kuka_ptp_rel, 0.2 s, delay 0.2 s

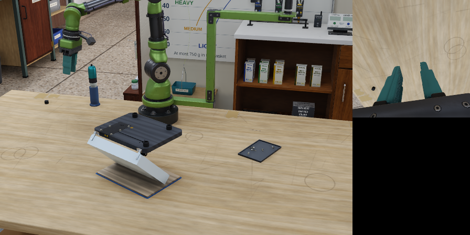R joints 52 -4 -4 109 -22 77 11, 192 -292 256, 8 -13 -99, 100 2 8, 34. Camera 1824 575 840, -88 -24 -40, -26 97 -1

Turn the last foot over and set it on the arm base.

PTP_REL {A1 0.69, A2 4.55, A3 -6.43, A4 -3.03, A5 1.86, A6 -0.90, A7 -2.73}
